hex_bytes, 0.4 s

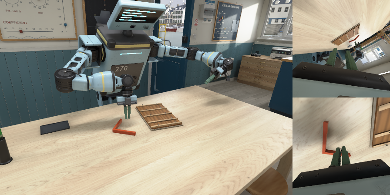R -92 490 929, 6 97 -21, 96 0 27, 6. L 453 361 1256, -76 57 -32, -12 -60 -79, 28. Base. Camera 1321, 1 37 93, 100 -3 0

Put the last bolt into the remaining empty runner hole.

816CCC7EB7D5527777FF8800800800800800800BEB800800800
